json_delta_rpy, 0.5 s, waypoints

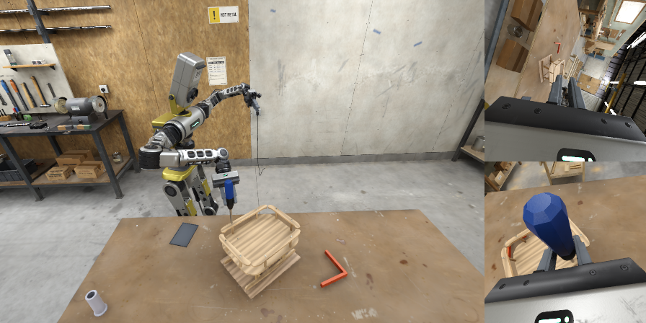R 463 -433 326, 42 -68 -60, -85 -52 0, 32. L 410 276 490, 59 -69 -42, 27 -32 91, 13. Base. Camera 739 -1111 944, -26 82 -51, 96 28 -4

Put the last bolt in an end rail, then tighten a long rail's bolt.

{"right": {"position": {"x": 0.6, "y": -1.9, "z": -0.2}, "rotation": {"roll": 0.3, "pitch": 0.0, "yaw": 0.5}, "grip": 0.20}, "left": {"position": {"x": 0.6, "y": -0.3, "z": 0.0}, "rotation": {"roll": 0.0, "pitch": 0.1, "yaw": 0.2}}}
